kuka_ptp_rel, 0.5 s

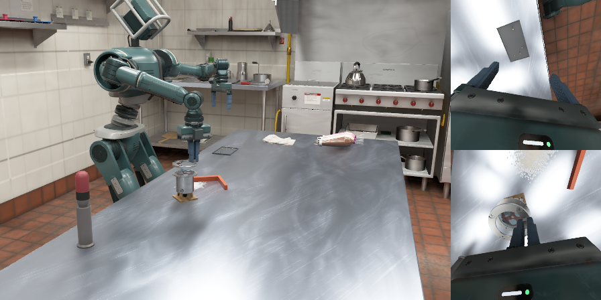R joints 99 58 -119 72 -78 72 54, 510 -450 145, 0 -1 -100, 68 73 -1, 7. L joints 64 69 -58 127 -92 102 -64, 355 285 232, 0 -1 -100, -87 49 0, 106. Torso joints 409. Base. Camera 1110 -1877 553, -31 92 -24, 95 32 1

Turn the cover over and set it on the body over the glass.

R: PTP_REL {A1 -0.99, A2 -0.10, A3 -0.02, A4 -0.30, A5 -0.07, A6 -0.94, A7 -0.15}
R: GRIP(0.0)
